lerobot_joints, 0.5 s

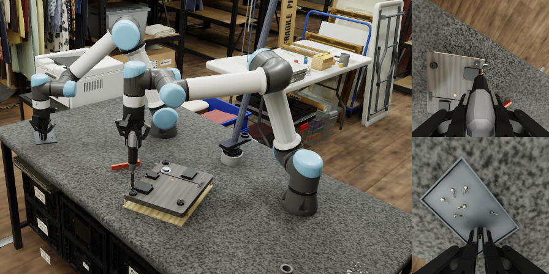R joints -40 27 108 134 90 -68, 583 -687 30, 1 -1 -100, -47 88 -1, 6. L joints 30 24 72 97 90 60, 567 -28 267, 1 1 -100, 50 -87 0, 32. Camera 1482 1122 1032, -67 -59 -44, -69 72 9
{"right_j1.pos": -40.3, "right_j2.pos": 26.6, "right_j3.pos": 107.6, "right_j4.pos": 134.3, "right_j5.pos": 89.8, "right_j6.pos": -68.3, "right_grip.pos": 7, "left_j1.pos": 30.1, "left_j2.pos": 24.1, "left_j3.pos": 72.4, "left_j4.pos": 96.7, "left_j5.pos": 90.2, "left_j6.pos": 60.2, "left_grip.pos": 38}

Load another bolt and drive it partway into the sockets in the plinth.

{"right_j1.pos": -40.7, "right_j2.pos": 26.4, "right_j3.pos": 108.4, "right_j4.pos": 134.8, "right_j5.pos": 89.7, "right_j6.pos": -68.8, "right_grip.pos": 12, "left_j1.pos": 30.1, "left_j2.pos": 24.1, "left_j3.pos": 72.2, "left_j4.pos": 96.5, "left_j5.pos": 90.2, "left_j6.pos": 60.2, "left_grip.pos": 26}
